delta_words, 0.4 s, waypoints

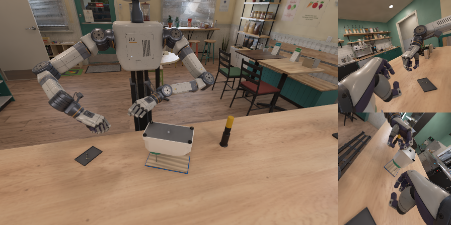R -314 534 623, 12 99 -1, 99 -12 -3, 6, tips 17 32 106, 18 62 108, 6 44 74, -10 40 66, -21 39 59. L -178 478 688, -62 73 -29, 28 55 79, 12, tips 18 -28 107, 17 -66 108, 6 -44 74, -10 -40 66, -21 -39 60. Base. Camera 687, 1 55 84, 100 -2 0

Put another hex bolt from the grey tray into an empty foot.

R left 83 down 41 near 9 ccw 5 tipleft 4 close 1t500500500i500500500m500500500r500500500l500500501 L left 17 down 15 away 1 tipnear 3 cw 2 tipleft 1 open 1t500501501i500500500m500500499r500500500l501501499 B500501500
